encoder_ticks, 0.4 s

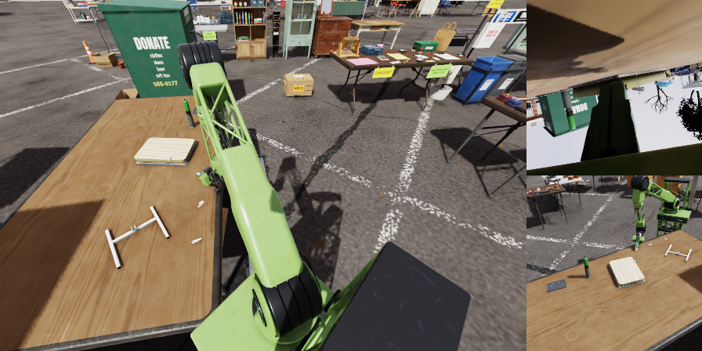R joints 20 56 135 155 73 -7, 797 -158 23, 88 11 -46, -14 99 -3, 0. Torso joints 626. Base. Camera -1 138 790, 51 -49 -71, -70 -72 0
2271,2685,3585,3817,2874,1970,0,626,0,0,2048

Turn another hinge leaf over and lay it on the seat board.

2268,2677,3536,3656,2871,1787,0,626,0,0,2048
